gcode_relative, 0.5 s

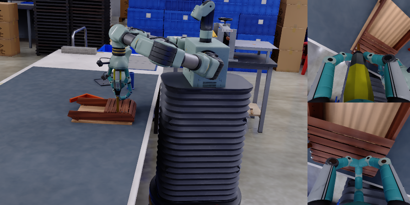R 454 91 71, 1 10 -99, -36 -93 -10, 0, tips 0 -6 132, 5 3 132, -6 3 132. L 474 226 181, 2 -1 -100, 81 -59 2, 27, tips 0 20 144, 15 -16 144, -21 -5 144. Base. Camera 489 1777 652, -11 -94 -33, -99 10 5

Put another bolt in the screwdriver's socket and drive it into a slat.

T2 G91 G1 X-2.8 Y0.3 Z-13.5 A-0.4 B0.6 C0.0 S11.4
